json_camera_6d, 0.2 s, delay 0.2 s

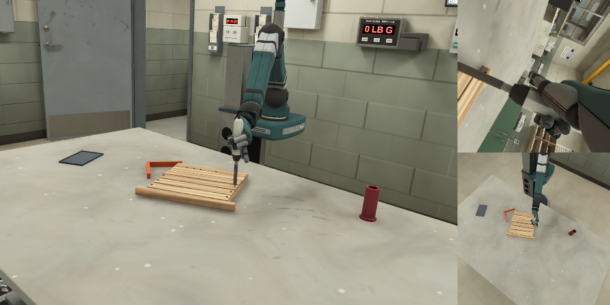R -19 -13 1197, -78 45 -43, 55 18 -81, 0, tips 65 96 79, 21 32 68, 4 34 59. Base. Camera 501, 6 -95 -29
{"arm": {"position": [-0.019, -0.013, 1.197], "rotation": [0.287, 0.877, 0.386, 0.553, 0.177, -0.814], "gripper": 0.000, "thumb": [0.065, 0.096, 0.079], "index": [0.021, 0.032, 0.068], "middle": [0.004, 0.034, 0.059]}, "base": [0.000, 0.000, 0.000]}

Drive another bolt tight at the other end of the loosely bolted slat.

{"arm": {"position": [-0.019, -0.011, 1.198], "rotation": [0.290, 0.875, 0.387, 0.553, 0.177, -0.814], "gripper": 0.000, "thumb": [0.064, 0.095, 0.079], "index": [0.022, 0.034, 0.063], "middle": [0.005, 0.038, 0.054]}, "base": [0.000, 0.000, 0.000]}
